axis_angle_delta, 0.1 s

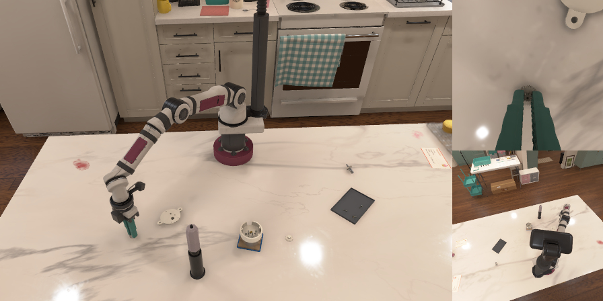R 419 -359 21, 1 0 -100, 61 79 0, 8. Camera 1133 -48 964, -77 1 -64, 3 100 -2

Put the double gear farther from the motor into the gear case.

position: 0.0 1.6 3.0; rotation: 0.53 -0.78 0.33 2.3; gripper: 0.0
